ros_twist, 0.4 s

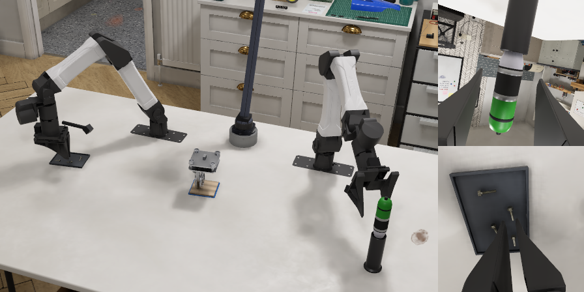R 344 -501 32, 0 1 -100, 96 26 1, 12. L 453 497 147, 81 40 -43, -44 90 0, 62. Camera 1810 527 1150, -80 -27 -53, -33 94 2

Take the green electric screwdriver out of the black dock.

right_twist: {linear: {x: 0.000, y: 0.000, z: 0.000}, angular: {x: 0.00, y: 0.00, z: 0.00}}
right_gripper: {position: 0.012}
left_twist: {linear: {x: 0.009, y: 0.007, z: -0.001}, angular: {x: 0.02, y: 0.01, z: 0.00}}
left_gripper: {position: 0.062}
